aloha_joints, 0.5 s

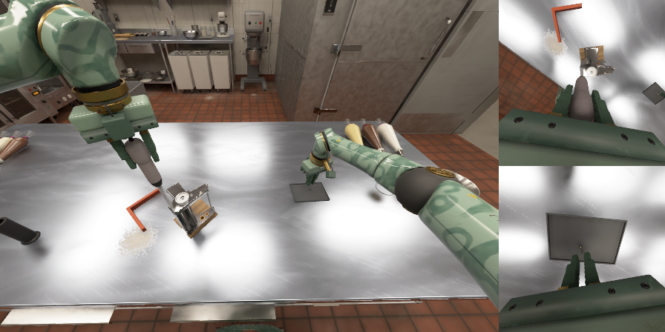R joints 79 23 -85 45 -128 91 153, 620 -260 44, -1 0 -100, -37 93 0, 10. L joints 115 52 -86 113 -118 126 48, 428 228 348, -1 0 -100, 49 -87 0, 35. Torso joints 308. Base. Head 0 44. Camera 160 0 587, 72 0 -70, 0 -100 0
[2.011, 0.901, -1.504, 1.975, -2.055, 2.205, 0.844, 0.32, 1.375, 0.409, -1.476, 0.788, -2.229, 1.583, 2.677, 0.09, 0.308, 0.000, 0.000, 0.000, -0.001, 0.772]

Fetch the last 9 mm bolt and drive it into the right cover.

[1.992, 0.905, -1.507, 1.980, -2.062, 2.187, 0.852, 0.23, 1.376, 0.406, -1.476, 0.782, -2.228, 1.583, 2.674, 0.09, 0.307, 0.000, 0.000, 0.000, 0.000, 0.772]
